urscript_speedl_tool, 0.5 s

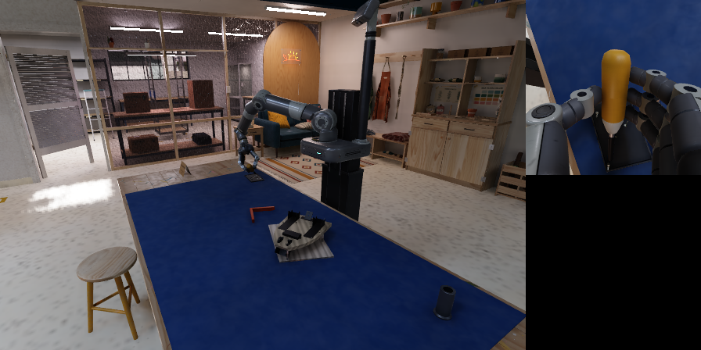R -94 592 1854, 25 77 -59, -95 31 0, 28, tips 0 -26 175, 30 26 178, 0 26 178, -30 26 178. Base. Camera 690, -1 33 94, 100 2 0

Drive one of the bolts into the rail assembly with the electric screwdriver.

speedl(in_tool([0.000, -0.014, 0.006, -0.61, -0.01, -0.06]), a=5)
rq_move(232)
set_thumb([0.000, 0.000, 0.000])
set_index([0.000, 0.000, 0.000])
set_middle([0.000, 0.000, 0.000])
set_ring([0.000, 0.000, 0.000])
set_base([0.000, 0.000, 0.000])
